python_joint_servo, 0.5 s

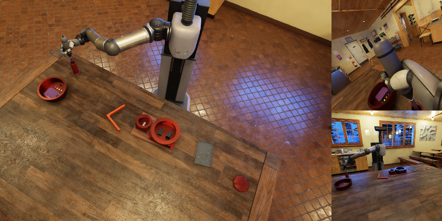R joints 86 45 -68 92 -9 96 151, 235 -682 217, 98 -1 -22, -1 -100 1, 0, tips 13 43 99, 17 48 104, 4 45 103, -10 45 102. Torso joints 755. Base. Camera 1094 -50 1168, -52 1 -85, -14 99 10
arm.servo_j([1.499, 0.787, -1.178, 1.600, -0.153, 1.672, 2.633])
arm.gripper.move(0.000)
arm.move_thumb(0.013, 0.043, 0.099)
arm.move_index(0.017, 0.048, 0.104)
arm.move_middle(0.004, 0.045, 0.103)
arm.move_ring(-0.010, 0.045, 0.102)
torso.move(0.755)
base.move(0.000, 0.000, 0.000)

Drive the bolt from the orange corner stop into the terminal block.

arm.servo_j([1.548, 0.769, -1.268, 1.637, -0.175, 1.690, 2.683])
arm.move_thumb(0.017, 0.046, 0.098)
arm.move_index(0.017, 0.040, 0.101)
arm.move_middle(0.004, 0.046, 0.104)
torso.move(0.765)
